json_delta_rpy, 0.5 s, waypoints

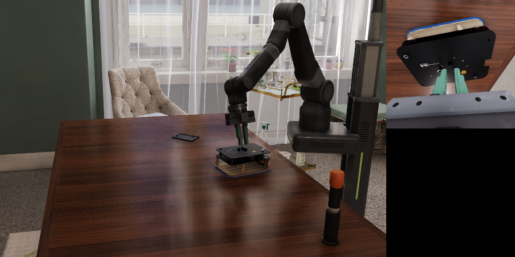R 408 387 872, -17 29 -94, -90 -44 3, 15. Base. Camera 474 2078 1403, 8 -96 -27, -100 -8 1

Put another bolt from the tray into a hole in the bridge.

{"arm": {"position": {"x": 27.9, "y": -45.2, "z": 9.0}, "rotation": {"roll": -8.3, "pitch": 5.2, "yaw": -29.4}, "grip": 0.15}}
